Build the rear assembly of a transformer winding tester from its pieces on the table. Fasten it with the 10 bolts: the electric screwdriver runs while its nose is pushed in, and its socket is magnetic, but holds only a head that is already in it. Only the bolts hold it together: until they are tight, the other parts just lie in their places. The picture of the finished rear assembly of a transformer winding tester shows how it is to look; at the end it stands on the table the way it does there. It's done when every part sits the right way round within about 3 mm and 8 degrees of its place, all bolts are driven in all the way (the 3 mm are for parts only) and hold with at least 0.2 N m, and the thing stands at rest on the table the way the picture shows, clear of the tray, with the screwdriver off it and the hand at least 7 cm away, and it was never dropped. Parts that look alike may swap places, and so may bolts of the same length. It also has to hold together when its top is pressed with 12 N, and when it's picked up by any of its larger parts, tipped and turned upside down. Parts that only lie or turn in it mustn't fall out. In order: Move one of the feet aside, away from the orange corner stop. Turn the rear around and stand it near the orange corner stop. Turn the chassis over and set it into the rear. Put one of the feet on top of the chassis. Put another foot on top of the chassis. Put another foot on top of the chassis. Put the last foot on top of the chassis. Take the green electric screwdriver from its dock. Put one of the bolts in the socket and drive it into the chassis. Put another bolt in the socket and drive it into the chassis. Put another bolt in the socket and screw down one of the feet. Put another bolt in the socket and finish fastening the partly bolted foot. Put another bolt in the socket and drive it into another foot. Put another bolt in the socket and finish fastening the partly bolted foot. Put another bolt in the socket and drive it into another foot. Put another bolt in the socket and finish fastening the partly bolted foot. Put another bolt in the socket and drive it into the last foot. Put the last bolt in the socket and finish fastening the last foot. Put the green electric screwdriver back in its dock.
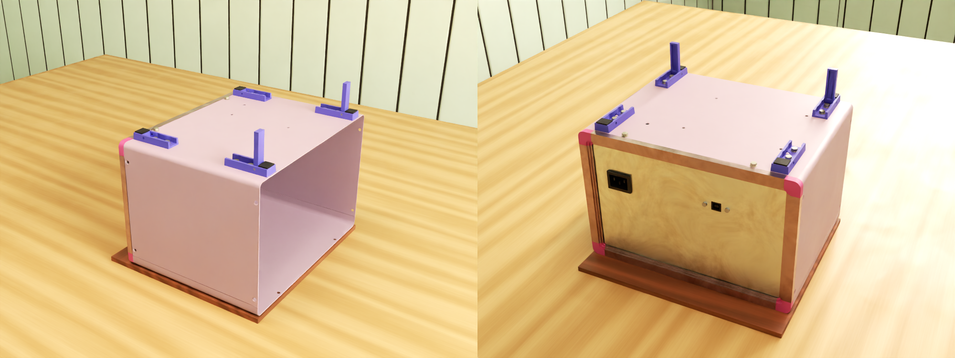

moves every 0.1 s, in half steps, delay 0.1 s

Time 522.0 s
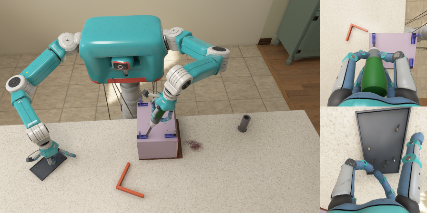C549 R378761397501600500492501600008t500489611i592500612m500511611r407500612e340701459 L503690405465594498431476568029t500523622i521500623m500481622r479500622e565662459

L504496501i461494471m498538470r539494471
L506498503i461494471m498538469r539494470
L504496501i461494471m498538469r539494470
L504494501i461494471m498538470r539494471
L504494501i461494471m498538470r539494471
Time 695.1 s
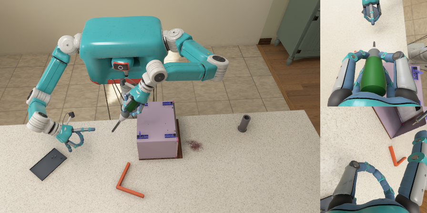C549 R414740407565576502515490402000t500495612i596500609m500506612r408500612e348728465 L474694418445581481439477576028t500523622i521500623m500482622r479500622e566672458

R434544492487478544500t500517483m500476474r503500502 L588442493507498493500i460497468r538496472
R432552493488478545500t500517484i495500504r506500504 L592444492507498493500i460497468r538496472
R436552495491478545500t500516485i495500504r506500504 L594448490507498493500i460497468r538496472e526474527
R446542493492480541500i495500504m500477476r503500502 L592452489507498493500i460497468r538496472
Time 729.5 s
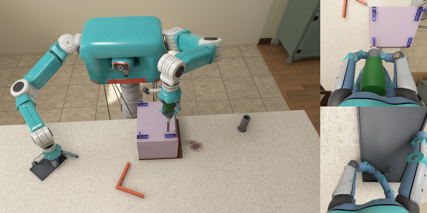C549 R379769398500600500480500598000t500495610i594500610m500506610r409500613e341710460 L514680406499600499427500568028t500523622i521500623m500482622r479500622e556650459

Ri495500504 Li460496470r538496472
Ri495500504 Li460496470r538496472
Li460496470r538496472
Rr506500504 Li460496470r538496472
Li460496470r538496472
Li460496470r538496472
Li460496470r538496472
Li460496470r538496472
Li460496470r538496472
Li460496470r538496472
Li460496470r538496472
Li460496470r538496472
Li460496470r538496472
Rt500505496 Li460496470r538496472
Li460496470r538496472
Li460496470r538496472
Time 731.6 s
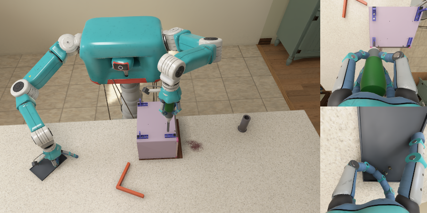C549 R379768398501600500482500598000t500495610i591500613m500506610r413500615e341709460 L514680405499600499427500568028t500523622i521500623m500482622r479500622e556650459

R507442504502546487500i494500504r506500503 Li460496470r538496472
R510444504504552485500r505500503 Li460496470r538496472
R513450504506554483500r504500502 Li460496470r538496472
R514456503507554485500i496500502r504500502 Li460496470r538496472
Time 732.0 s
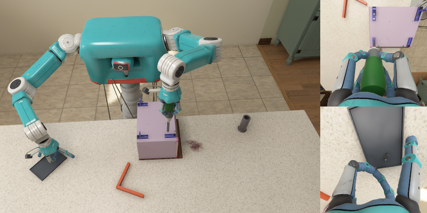C549 R381757399510600500512498599000t500495610i584500618m500506610r420500620e339707461 L514680406499600499427500568028t500523622i521500623m500482622r479500622e556650460

R515462504510552485500i496500502r503500501 Li460496470r538496472
R518466505510552485500i496500502 Li460496470r538496472
R521468505512552486500i496500502r502500501 Li460496470r538496472
R524470507513552485500i496500502 Li460496470r538496472
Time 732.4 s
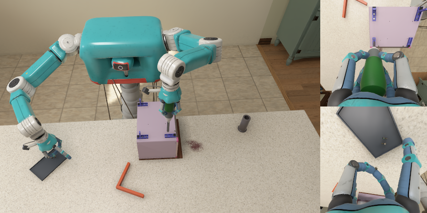C549 R385749399522598501549489586000t500495610i580500620m500506610r423500621e338706461 L514680405499600499427500568028t500523622i521500623m500482622r479500622e556650460

R528474509516552485500 Li460496470r538496472
R530480510519552485500i497500501 Li460496470r538496472
R532482510519550485500 Li460496470r538496472
R534486512519548485500 Li460496470r538496472
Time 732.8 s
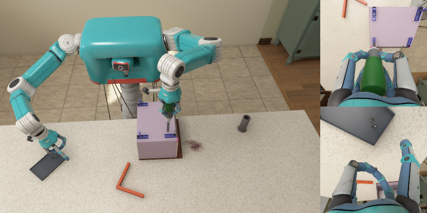C549 R391744401533595501576473559000t500495610i576500622m500506610r424500622e338707462 L514680405499600499427500568028t500523622i521500623m500482622r479500622e556650460

R535486510520550486500 Li460496470r538496472
R537490509523550486500 Li460496470r538496472
R537492509524548485500 L500492503i460496470r538496472
R537494509524546485500 L491476508497500506500i460496470r538496472e503484509
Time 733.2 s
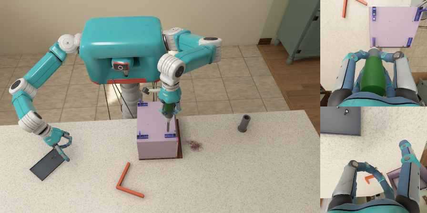C549 R399742403543590501588458523000t500495610i575500622m500506610r425500622e339710462 L514680405499600499427500568028t500523622i521500623m500482622r479500622e556650460

R537496509526546486500 L477458517494500514500i460496470r538496472e505472517
R535496510529546486500 L453456529491500522500i460496470r538496472
R537498509530546485500 L431472538488502528500i460496470r538496472
R537498506530546485500 L417496544488502528500i460496470r538496472
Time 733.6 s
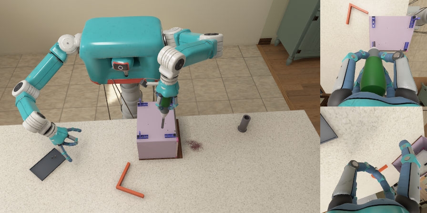C549 R407741404553585502584448483000t500495610i575500622m500506610r425500622e341714462 L508675408490599495427496568028t500523622i521500623m500482622r479500622e557646462

R535498508531544486500 L416518545490500527500i460496470r538496472
R534498509533542485500 L414534544491500525500i460496470r538496472
R535498508534540486500 L417546541490502524500i460496470r538496472
R534498506536540485500 L424554534491502522500i460496470r538496472
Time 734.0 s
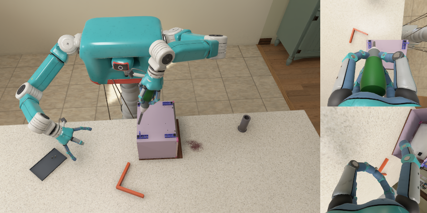C549 R415741406562578502566449446000t500495610i575500622m500506610r425500622e343718463 L490678417471595488429487569028t500523622i521500623m500482622r479500622e561650463

R532498508537540486500 L429560527491502522500i460496470r538496472
R530500508537538486500 L432564522491500522500i460496470r538496472
R528500506538536485500 L433566520491500520500i460496470r538496472
R524498505540536486500 L440566510491500520500i460496470r538496472
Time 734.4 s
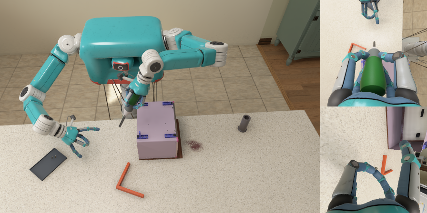C549 R423741407571571503541462417000t500495610i575500622m500506610r425500622e345722463 L473691422456588482432481571028t500523622i521500623m500482622r479500622e562657460

R520496506538534488500 L445564498491502520500i460496470r538496472
R517494506534528489500 L454556487493502518500i460496470r538496472
R511496506530522491500 L461542480493500515500i460496470r538496472
R507496504526518492500 L468520475496500510500i461496470r538496472
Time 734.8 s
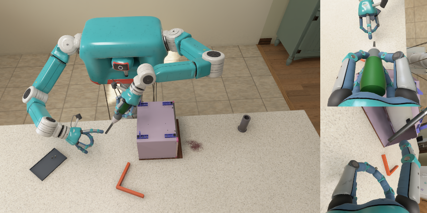C549 R427741408578563504517486402000t500495610i575500622m500506610r425500622e347725464 L461706422444580477436476573028t500523622i521500623m500482622r479500622e560667456

R504496504518514493500 L473502478i460496470r538496472
R503494503510508496500 L482492487499500501500i460496470r538496472
R503496503 Li461496470r538496472
R503496503500500500500 Li461496470r538496472
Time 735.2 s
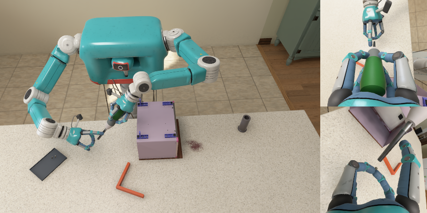C549 R428741408581559504506500400000t500495610i575500622m500506610r425500622e347727465 L455709417441577476437474573028t500523622i521500623m500482622r479500622e555670453

Li461496470r538496472
Li460496470r538496472
Li460496470r538496472
Li461496470r538496472
Li461496470r538496472
Li461496470r538496472
Li460496470r538496472
Li460496470r538496472
Li461496470r538496472
Li461496470r538496472
Li461496470r538496472
Li460496470r538496472
Li460496470r538496472
Li460496470r538496472
Li461496470r538496472
Li461496470r538496472
Li460496470r538496472
Li460496470r538496472
Li460496470r538496472
Li461496470r538496472
Li461496470r538496472
Li460496470r538496472
Li460496470r538496472
Li460496470r538496472
Li460496470r538496472
Li460496470r538496472
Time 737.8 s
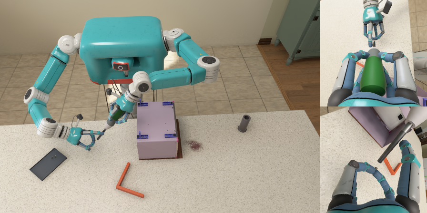C549 R429741408581559504506500400000t500495610i575500622m500506610r425500622e347727465 L455708417441577476437475573028t500523622i521500623m500482622r479500622e555670453

Li460496470r538496472
Li460496470r538496472
Li460496470r538496472
Li460496470r538496472
Li460496470r538496472
Li460496470r538496472
Li460496470r538496472
Li460496470r538496472
Li460496470r538496472
Li460496470r538496472
Li460496470r538496472
Li460496470r538496472
R503498503493508498500 Li460496470r538496472
R508498503486520494500 Li460496470r538496472
R510498504480526491500 Li460496470r538496472
R511496503479528493500 Li460496470r538496472
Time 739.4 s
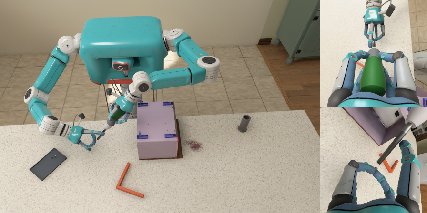C549 R430741408582556493496493400000t500495610i575500622m500506610r425500622e346729468 L455708417441577476437475573028t500523622i521500623m500482622r479500622e555670453

R510494502486520494500 Li460496470r538496472
R507492504493508496500 Li460496470r538496472
R506492503 Li460496470r538496472
R503492503 Li460496470r538496472
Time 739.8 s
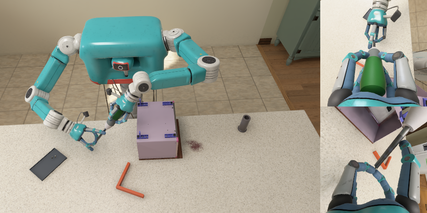C549 R432740408583552479484485402000t500495610i575500622m500506610r425500622e343732473 L455708417441577476437475573028t500523622i521500623m500482622r479500622e555670453

R501494504 Li460496470r538496472
R500494506 Li460496470r538496472
R500494506 Li460496470r538496472
R500494506 Li460496470r538496472
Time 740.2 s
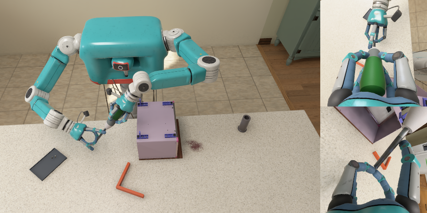C549 R432739408583552479484485402000t500495610i575500622m500506610r425500622e343732473 L455708417441577476437475573028t500523622i521500623m500482622r479500622e555670453

R501494507 Li460496470r538496472
Li461496470r538496472
R501494507 Li461496470r538496472
Li461496470r538496472
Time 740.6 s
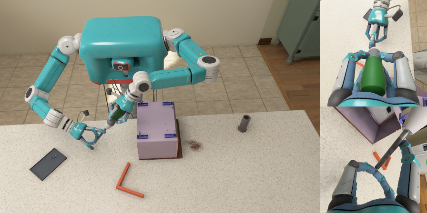C549 R432739409583552479484485402000t500495610i575500622m500506610r425500622e343732474 L455708417441577476437475573028t500523622i521500623m500482622r479500622e555670453

R501494504 Li461496470r538496472
R501494501t500505497 Li460496470r538496472
R503494500m500491494 Li461496470r538496472
R504492499 Li461496470r538496472
